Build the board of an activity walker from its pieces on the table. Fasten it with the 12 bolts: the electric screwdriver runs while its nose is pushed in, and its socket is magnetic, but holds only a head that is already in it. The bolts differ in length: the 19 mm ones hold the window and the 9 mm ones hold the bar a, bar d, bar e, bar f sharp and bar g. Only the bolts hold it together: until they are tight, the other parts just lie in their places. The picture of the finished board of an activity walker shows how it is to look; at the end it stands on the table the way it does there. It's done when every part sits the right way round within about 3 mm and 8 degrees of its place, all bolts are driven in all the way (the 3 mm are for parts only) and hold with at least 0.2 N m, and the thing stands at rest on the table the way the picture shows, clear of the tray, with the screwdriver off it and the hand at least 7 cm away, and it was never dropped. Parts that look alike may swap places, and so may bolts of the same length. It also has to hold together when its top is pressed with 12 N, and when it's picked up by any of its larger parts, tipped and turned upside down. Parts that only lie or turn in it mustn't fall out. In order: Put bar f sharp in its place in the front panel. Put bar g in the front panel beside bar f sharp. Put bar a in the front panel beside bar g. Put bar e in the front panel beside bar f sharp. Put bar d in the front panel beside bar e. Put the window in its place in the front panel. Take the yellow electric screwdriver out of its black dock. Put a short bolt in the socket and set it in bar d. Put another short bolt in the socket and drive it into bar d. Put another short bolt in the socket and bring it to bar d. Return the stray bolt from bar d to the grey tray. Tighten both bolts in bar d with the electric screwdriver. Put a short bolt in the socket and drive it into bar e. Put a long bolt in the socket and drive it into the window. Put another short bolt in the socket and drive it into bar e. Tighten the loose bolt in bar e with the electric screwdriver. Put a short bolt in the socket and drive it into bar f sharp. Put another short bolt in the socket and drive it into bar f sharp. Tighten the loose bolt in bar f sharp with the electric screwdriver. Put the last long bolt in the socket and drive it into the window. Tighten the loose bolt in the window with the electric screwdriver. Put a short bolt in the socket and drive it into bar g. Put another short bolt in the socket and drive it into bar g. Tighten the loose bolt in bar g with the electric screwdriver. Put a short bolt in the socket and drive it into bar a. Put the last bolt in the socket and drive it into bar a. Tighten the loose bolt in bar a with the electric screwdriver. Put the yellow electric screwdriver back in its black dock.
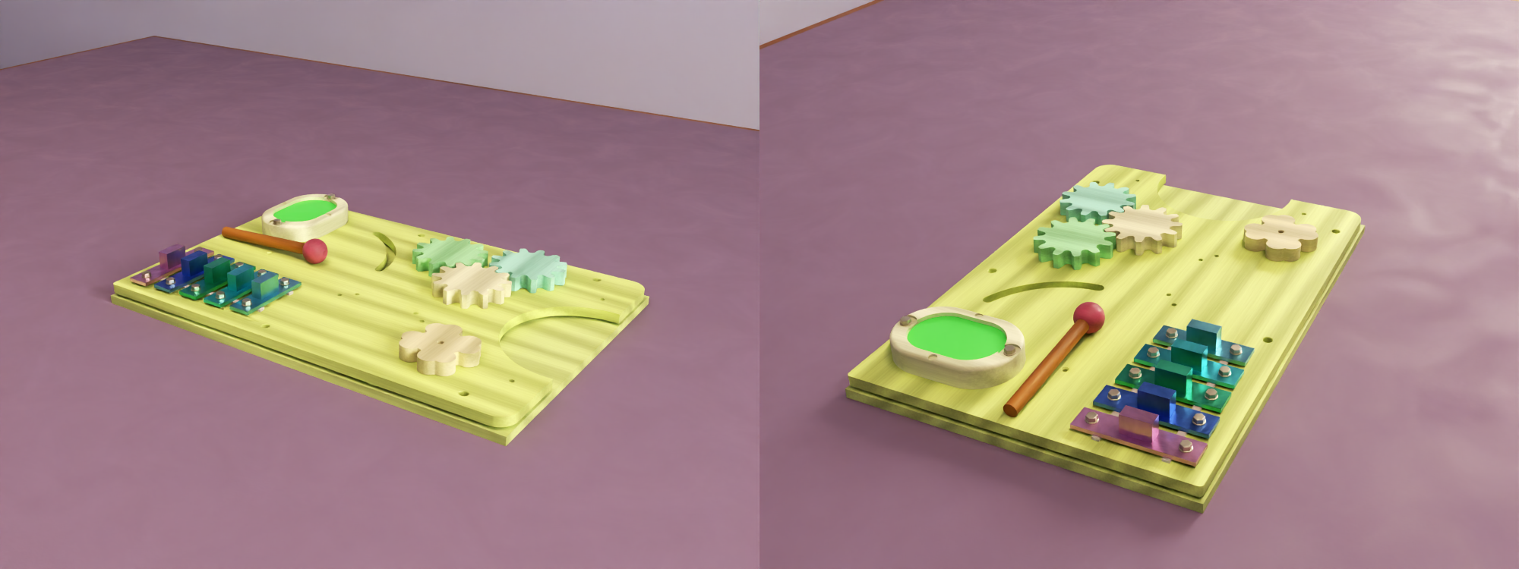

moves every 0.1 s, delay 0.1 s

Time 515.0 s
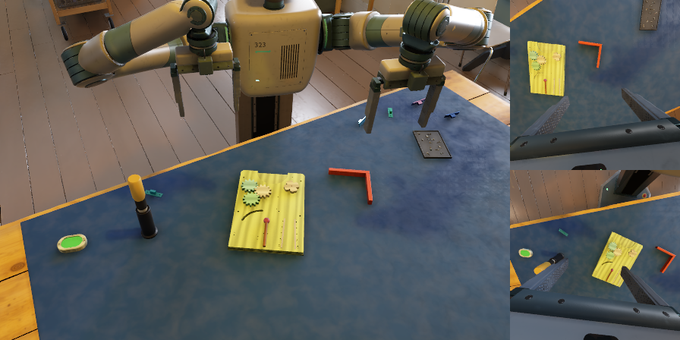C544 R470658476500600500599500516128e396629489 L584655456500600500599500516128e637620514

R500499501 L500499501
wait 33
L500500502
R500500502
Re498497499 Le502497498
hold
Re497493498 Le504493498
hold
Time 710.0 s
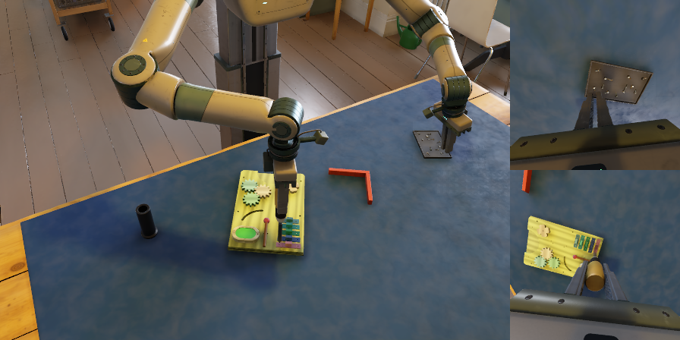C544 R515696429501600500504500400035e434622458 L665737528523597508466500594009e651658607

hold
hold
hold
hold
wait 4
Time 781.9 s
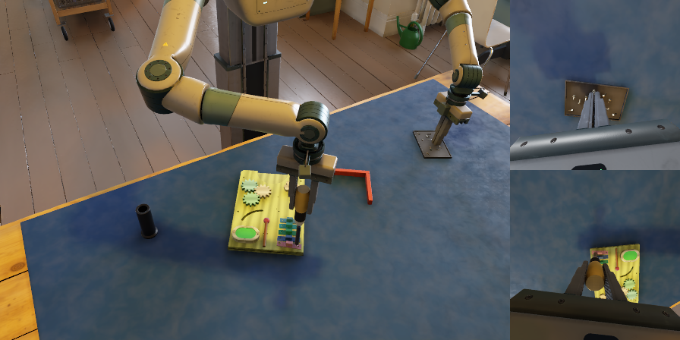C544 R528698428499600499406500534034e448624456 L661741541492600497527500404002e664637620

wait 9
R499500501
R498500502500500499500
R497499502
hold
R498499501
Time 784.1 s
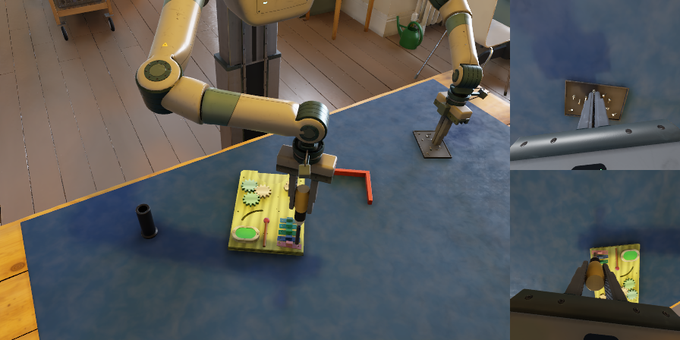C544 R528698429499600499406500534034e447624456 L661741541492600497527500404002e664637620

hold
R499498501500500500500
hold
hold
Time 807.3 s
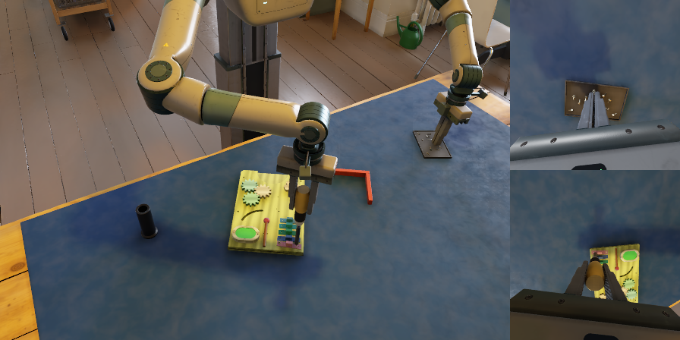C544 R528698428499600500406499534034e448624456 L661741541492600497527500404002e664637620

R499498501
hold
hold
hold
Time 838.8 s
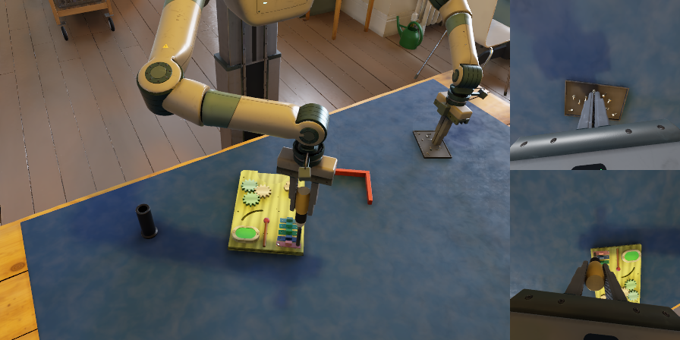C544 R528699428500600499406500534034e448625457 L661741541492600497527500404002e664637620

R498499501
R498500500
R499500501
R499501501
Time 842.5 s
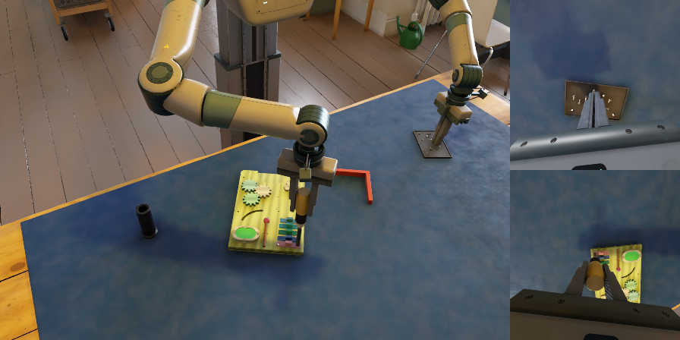C544 R528700428500600499406500534034e448626457 L661741541492600497527500404002e664637620

hold
hold
hold
hold
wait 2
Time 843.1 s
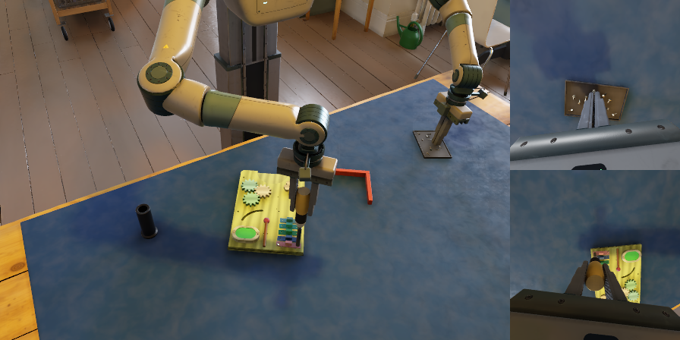C544 R528700428500600499406500534034e448626457 L661741541492600497527500404002e664637620

hold
hold
hold
hold
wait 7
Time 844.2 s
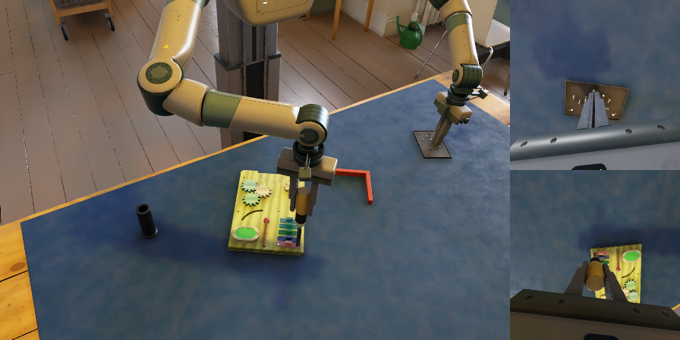C544 R528700428500600499406500534034e448626457 L661741541492600497527500404002e664637620

hold
hold
hold
hold
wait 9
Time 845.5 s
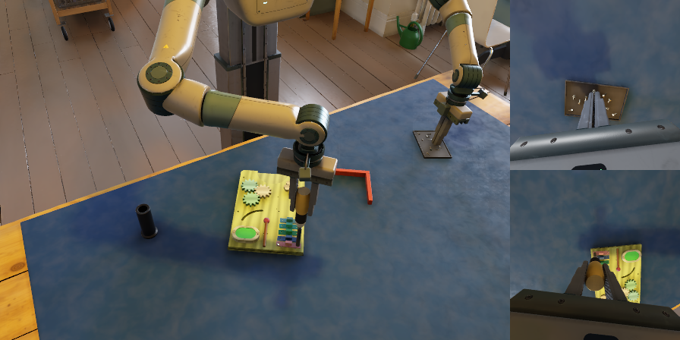C544 R528700428500600499406500534034e448626457 L661741541492600497527500404002e664637620

hold
hold
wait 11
R498500499501500499500
R497500498502500498500
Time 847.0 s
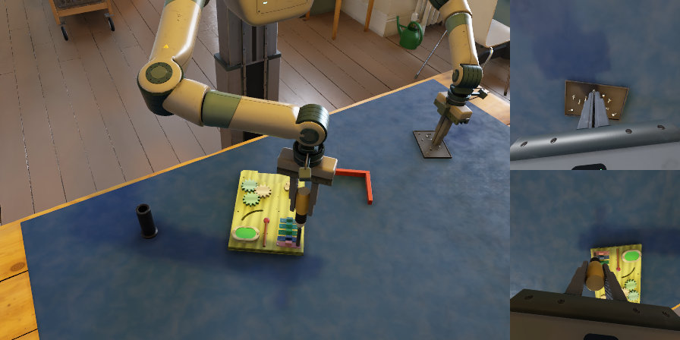C544 R528700428500600499406500534034e448626457 L661741541492600497527500404002e664637620

R494501496504500496500
R492501494506500494500
R490502491508500492500
R489502489510500491500
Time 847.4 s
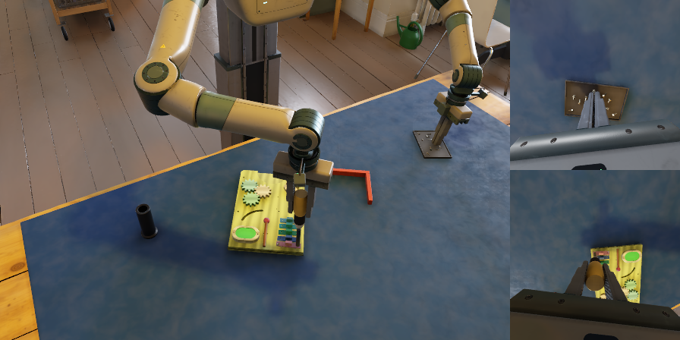C544 R527700426504600504406503534034e446626457 L661741541492600497527500404002e664637620

R488503488510500491500
R488504487511500490500
R487505488511500490500
R487505488511500490500
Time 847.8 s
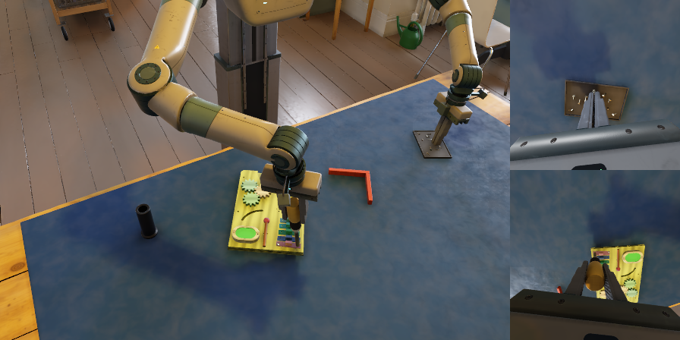C544 R523701422514598516406508534034e442627458 L661741541492600497527500404002e664637620

R487505489510500490500
R488506489510500491500 L499498501
R489506490509500492500 L499493501
R491506491508500493500 L498486500499501500500
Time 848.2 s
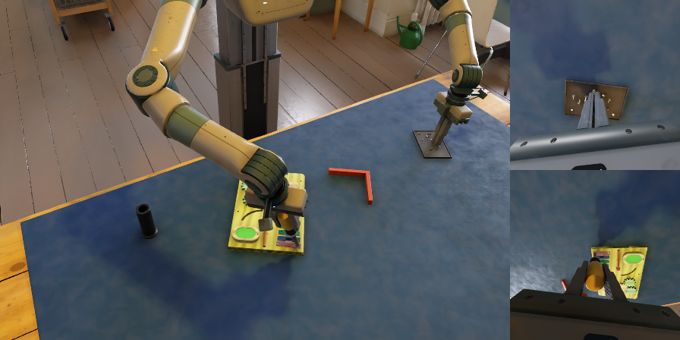C544 R519702418525593527408514536034e441629459 L661741541492600497527500404002e664637620

R493503494506500495500 L491477494497506500500
R495500496503500496500 L481472489493513500500
R497496499501500498500 L469476481489522499500
R498491500 L461483477486528499500
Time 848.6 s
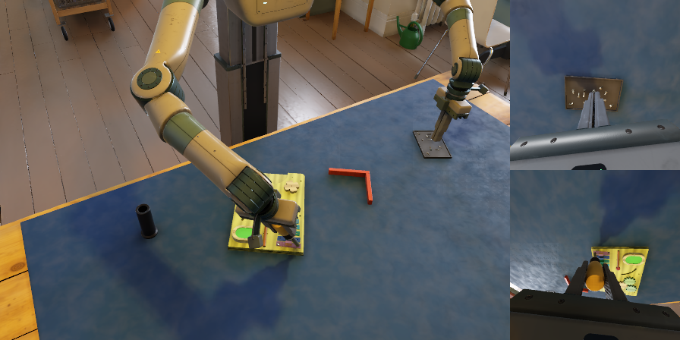C544 R517703415531589534409517537034e443630459 L658734539492599494520496402002e665635622

R499485502 L455491473484532498500
R502482504 L453495472482533497500
R511479512499497500500 L452498470482533496500
R522478521499493500500 L453498470481532494500
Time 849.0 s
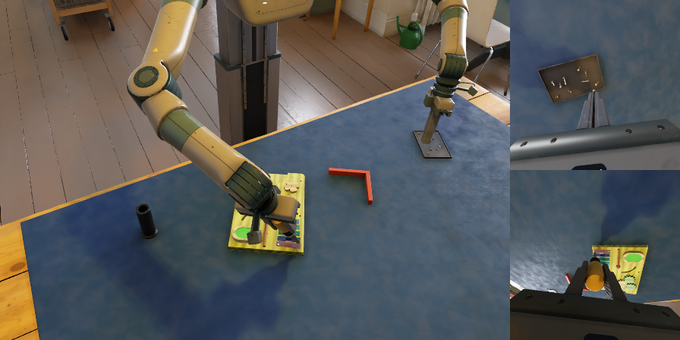C544 R517700416531589533409518537034e442629459 L644731530490597480485478404002e665635623

R534479531498489500500 L454498470481532493500
R543482539497487500500 L454497471481532491500
R548485544496485500500 L454496471481531490500
R551486547496485500500 L453495472481531488500
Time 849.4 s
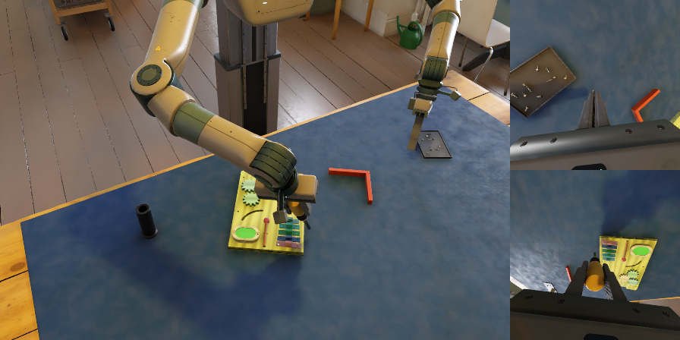C544 R528694425527590534405518526034e444627458 L629731520488593464450463422002e663639621

R550487548497485500500 L453494472481530487500
R549487549497485500500 L453493471481529486500
R548488548497485500500 L453494471481528485500
R548488547497484500500 L453495471481528484500
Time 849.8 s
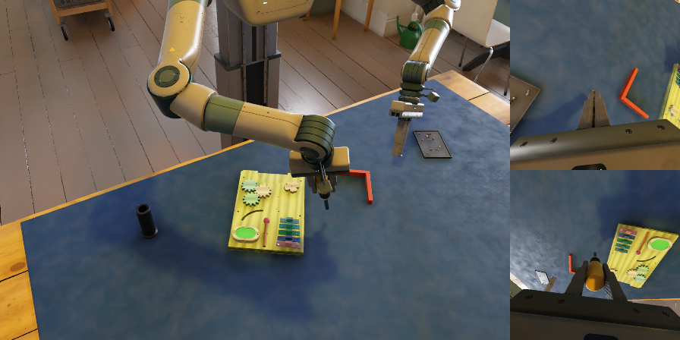C544 R544690440520592534402518508034e453627457 L614729511486586450423459452002e660645618

R549488546498484500500 L453495472481527482500
R549490547498484500500 L453495472480527481500
R549490547498485500500 L453494472480525480500
R547490545498486500500 L454494472480524479500
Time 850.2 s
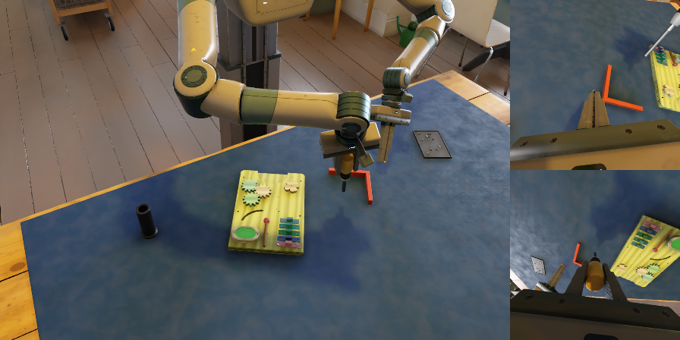C544 R560687455514593534402518490034e468627456 L600728502485576437406470486002e656652613

R541490540499488500500 L455493473481522479500
R533492532499490500500 L458493475483520480500
R521494522 L466493477487515485500
R511495513 L476493480491510490500
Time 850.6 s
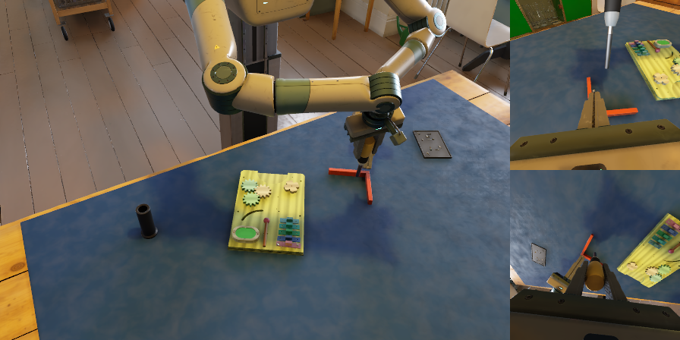C544 R574685467509594534404517477034e483626458 L586726493484566426401492514002e649660607

R505496507 L486494486495505495500
R502496504 L493496491
R501497503 L497497495499501499500
R501497503 L498498497
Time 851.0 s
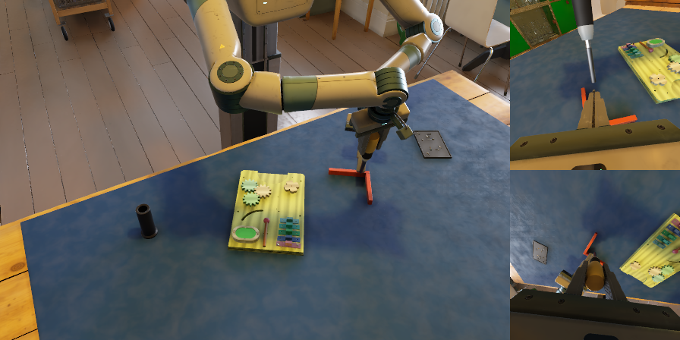C544 R576684470508594534405517475034e486626459 L581725488484562423402499520002e646663602

R501497503 L499498498
R501497503 L499498498
L499498498
R500497502 L498498498
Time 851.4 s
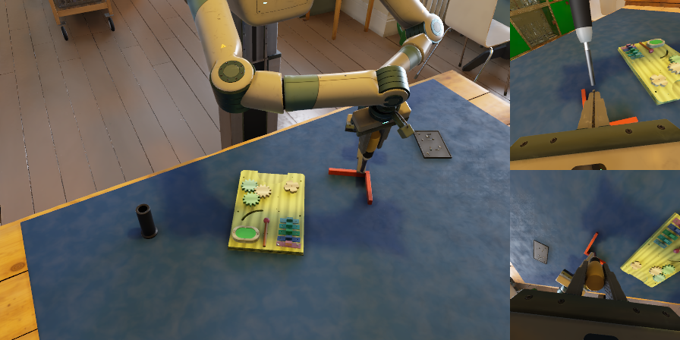C544 R577684470508594534405517475034e487626459 L581724487484562423402500521002e646663601

R500498502 L498498498
R501498502
R500498502 L499497499
hold
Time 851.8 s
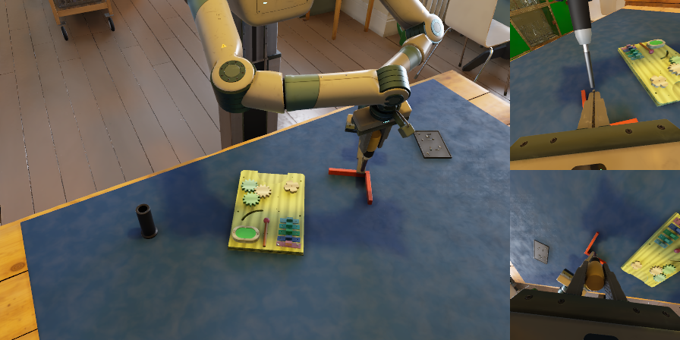C544 R577684471508594534405517475034e487626459 L581724486484562423402500521002e646663600

L499498500
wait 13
L500498500500500499500
L501497500
L500496499
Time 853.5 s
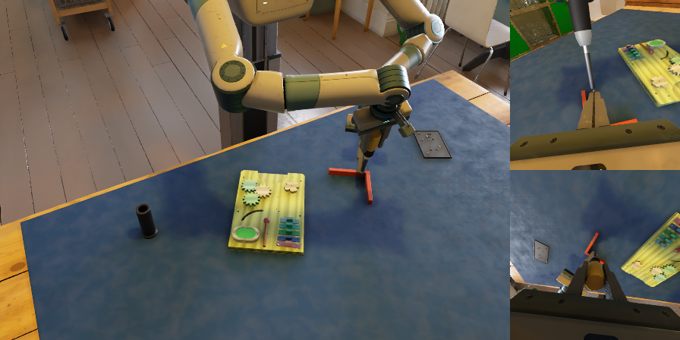C544 R577684471508594534405517475034e488626459 L581724486484562423402500521002e646663600

L499496499
L499496500
L499496500
hold
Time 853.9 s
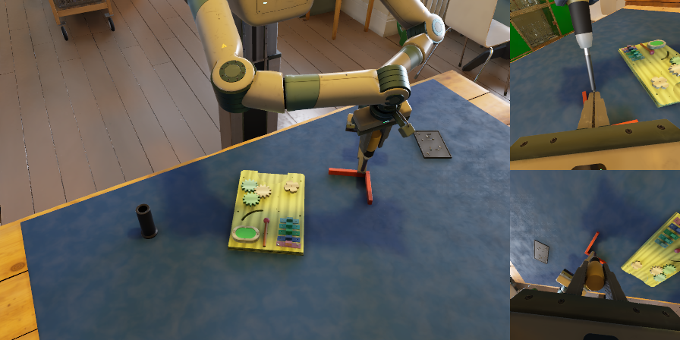C544 R577684471508594534405517475034e488626459 L581723486484562423402500521002e647663600

L499497500
hold
hold
L499498500
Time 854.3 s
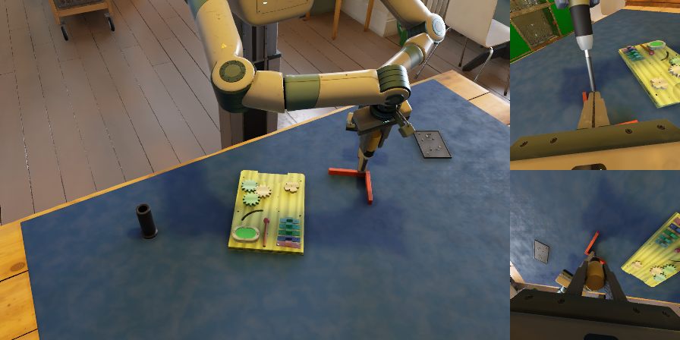C544 R577684471508594534405517475034e488626459 L581722486484562423402500521002e647662599

L498498500
hold
L499498500
L500498500
L500497501
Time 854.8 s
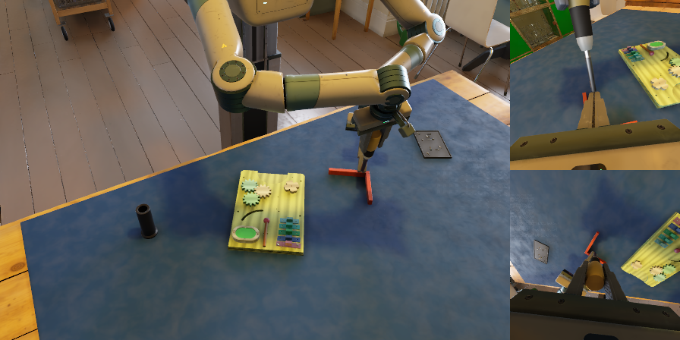C544 R577684471508594534405517475034e488626459 L581722485484562424402500521002e647662599

hold
hold
hold
R499499501499497499500 L499498500
R498499501499489496500
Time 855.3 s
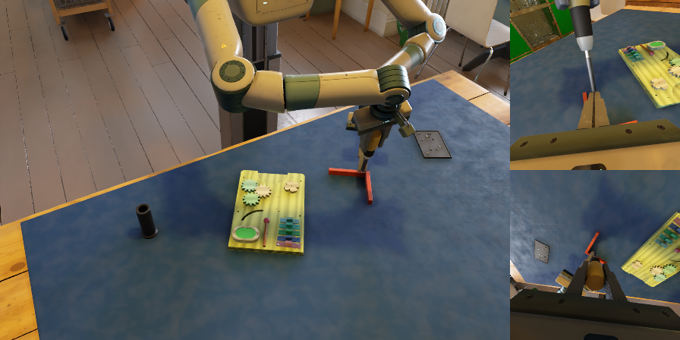C544 R577683471508593535405518475034e488626459 L581722486484563424402500521002e647662599

R498499501498481493500 L500497500499500500500
R498499501498476491500
R499499501498474490500 L500498502
R499499500497473490500 L499498501
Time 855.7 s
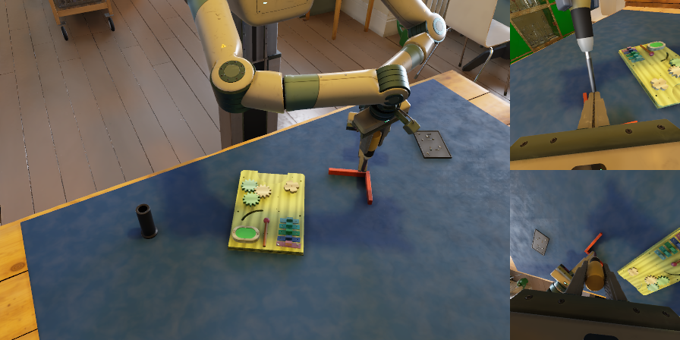C544 R577684471509593534413524457034e487626459 L581721485484562423402500521001e647662599

R499499500497472490500
R499499500497472490500 L498499500
R499499500497472490500 L499499500
R499499501497473490500
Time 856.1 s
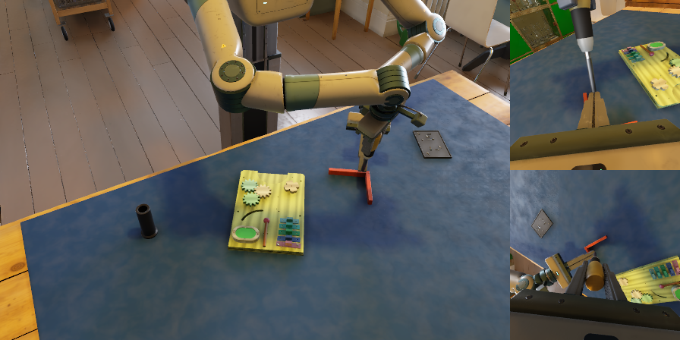C544 R578684471509593535433531432034e487626459 L581721485484562423402501521002e647662599

R499499501497473489500
R498498501497473489500 L499498501
R498498501498472489500
R498498501498472490500 L498498501
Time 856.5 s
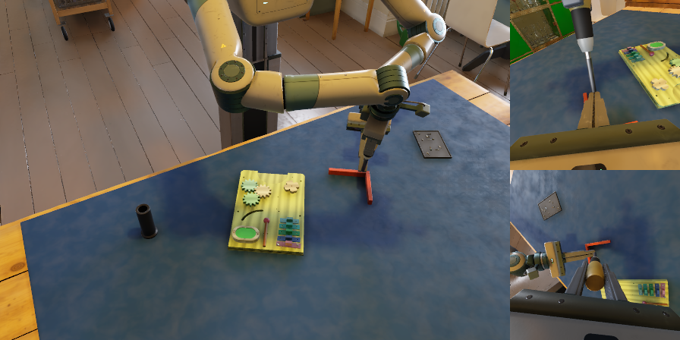C544 R578684471509593534461535415034e487626459 L581721485484562423402501521002e647662599

R499499501498472490500 L498499500
R499499501498473490500 L499499500
R499499501498476490500
R499498501499483493500
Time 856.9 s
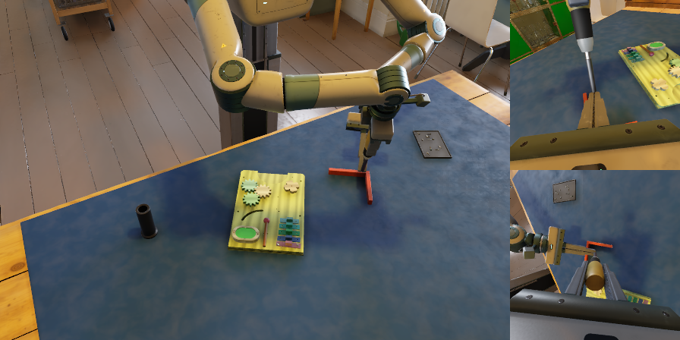C544 R578684471509593535493535407034e487625459 L581721485484562423402500521001e647662599

hold
hold
hold
hold
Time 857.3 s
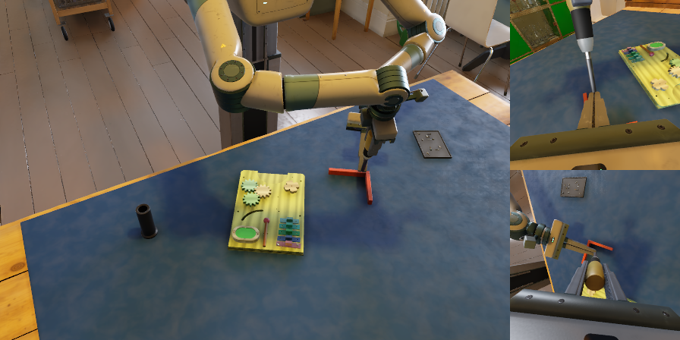C544 R578684471509593535505534406034e487625459 L581721485484562423402501521002e647662599

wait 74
L499499501500500500514
L499499500500500500507
hold
hold
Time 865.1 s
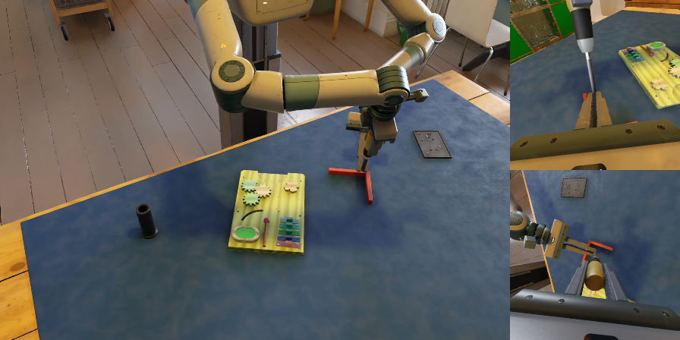C544 R578684471509593535505535406034e487626459 L581721485484562423402500521008e647662599

hold
L500499505
L500498510
R497496499 L496497511502496505500
R494493497499500500500 L489497506504490513500
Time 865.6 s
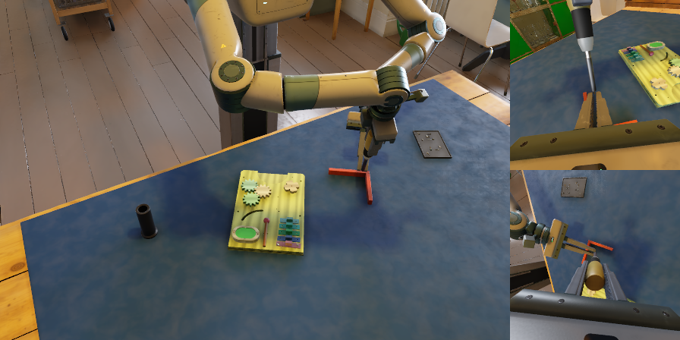C544 R578684471509593535505535406034e487626459 L581721487484562423402500521008e647662600

R485491491498500500500 L480497495507484520500
R474491484497500500500 L474498484509480525500
R472493484 L476499482508483522500e480516480
R480496489 L483499488505489514500e494501478
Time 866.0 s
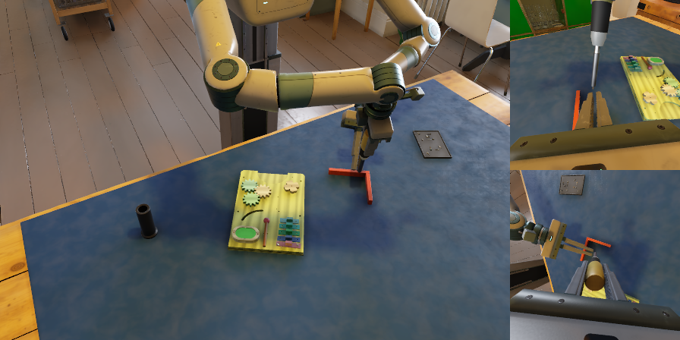C544 R573682467509594533505532406034e484624458 L576721485483564425403478503008e644666599

R490497496 L492499495e508485477
L498499500500498502500e517475474
Le519471473
Le518470472
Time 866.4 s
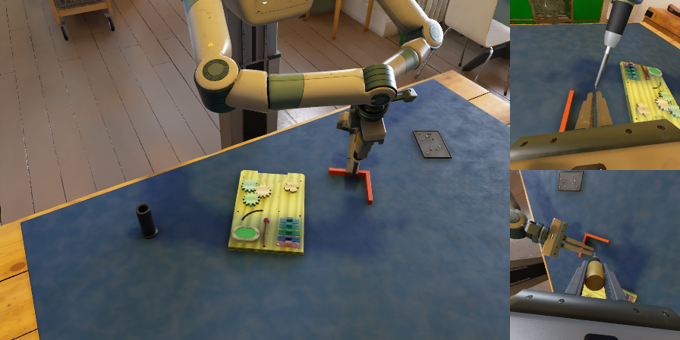C544 R569681465509594532505532405034e479624457 L573721482482565426405469496008e643664592

Le516469471
R499498500500500500500 Le514469470
Le512469469
Le510468468
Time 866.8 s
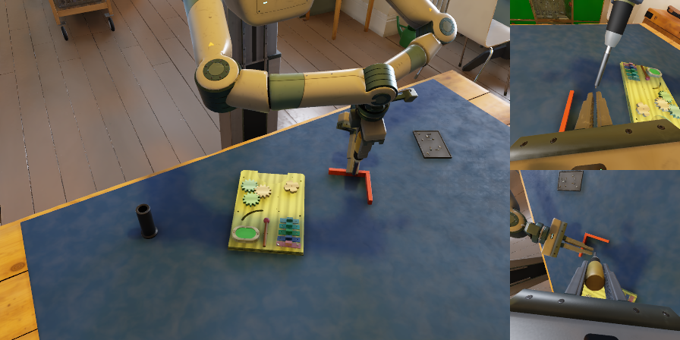C544 R569681465509594532505532405034e479623457 L573721483482564426405469496008e649655584

R499498501 Le508468467
R494498498499500500500 L497499498502498503506e504472468
R478498489498500501500 L488500489505492511500
R462497479496500501500 L478501480508484519500
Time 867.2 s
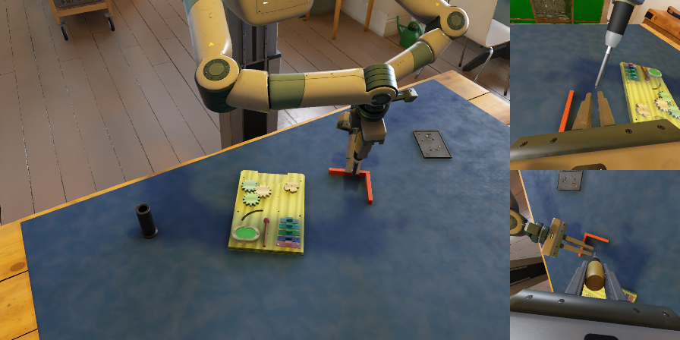C544 R569681465508594532505532405034e479623457 L572721482482565426406468495014e651646574

R450497471495500501500 L470501474510479525500
R445497468495500501500 L467500471510476527500
R445498467495500501500 L467500470511475528500
R446499467494500501500 L467500470511475528500e469522479
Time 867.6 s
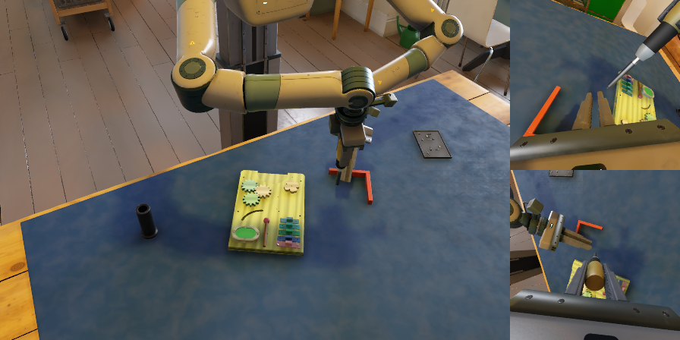C544 R554681456507596527505526404034e467622455 L564721474481568429421446470014e645649567

R446500467494500502500 L467500471511475528500
R445499467494500502500 L467500472511475528500
R445499467494500502500 L468499472511474527500
R445499467494500501500 L469499471511474527500
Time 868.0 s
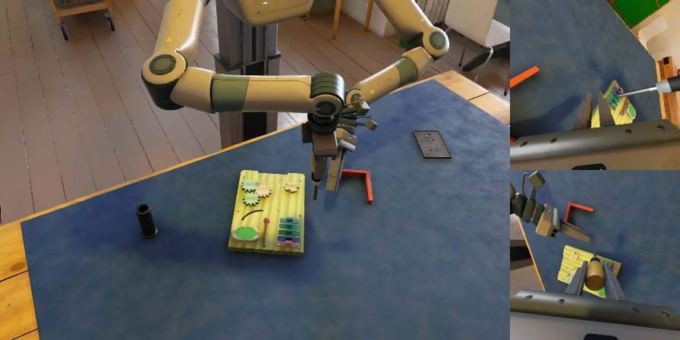C544 R536682445506598520504520402034e452619454 L553722464479570432453432444014e635656561

R446499468494500501500 L469499471511474526500
R446500468494500502500 L469500471512473526500
R447500468494500502500 L469500471512473526500
R447500469494500502500 L469501472512473526500
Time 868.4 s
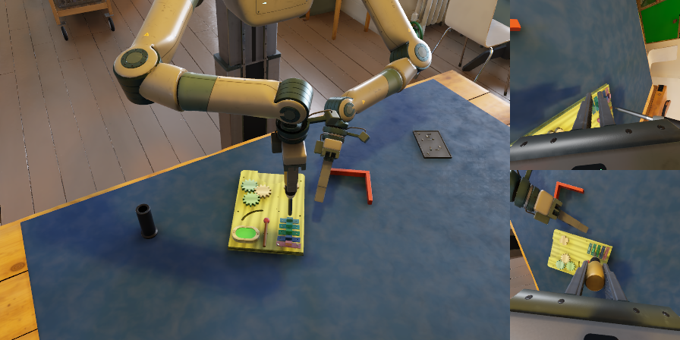C544 R519682434505599514504513401034e438617456 L543722454477573435493433427014e622664556

R447498469494500502500 L470501473512473525500
R447497469494500502500 L470501473512473525500
R446497470494500502500 L470501473512472524500
R447498471494500501500 L470501472513472524500
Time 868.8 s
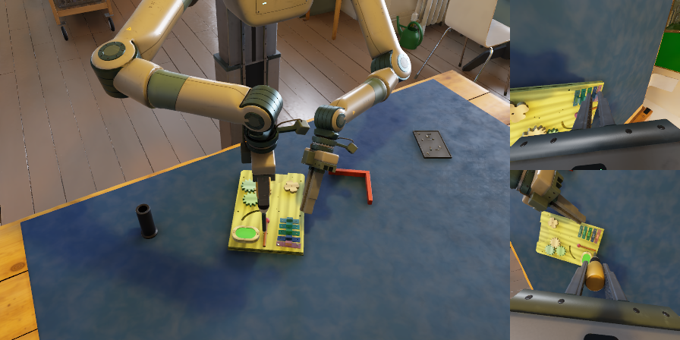C544 R502682423503600507504507400034e426614459 L533723445475575439534447422014e607670552

R451499472495500501500 L469501472513472524500
R458499475495500501500 L469500471513471523500e447497478
R469499481 L469502472513471523500
R480498488497500501500 L470503473513472522500
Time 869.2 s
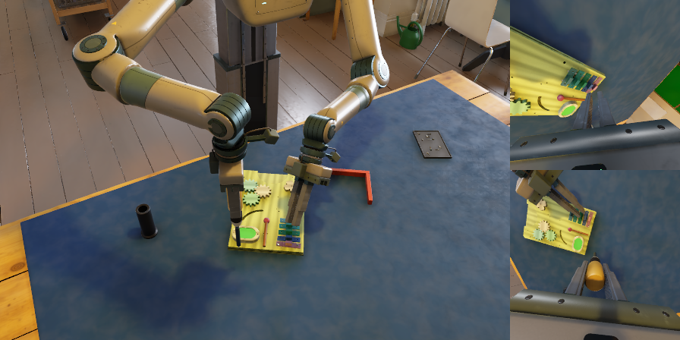C544 R486683414502600502504502400034e416612462 L523724435473577442568473432014e590672546

R490498494 L473509477511475520500
L478514482509479516500
L486517489506486510500
L494515495
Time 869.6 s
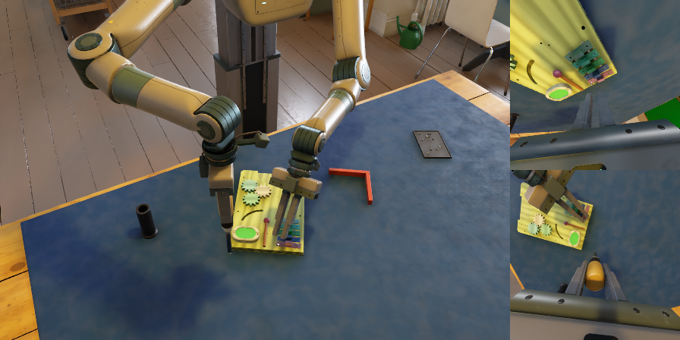C544 R482683411501600500504500400034e414612464 L514727427472579445587498452014e574670541

L499510499
hold
L500500502
hold
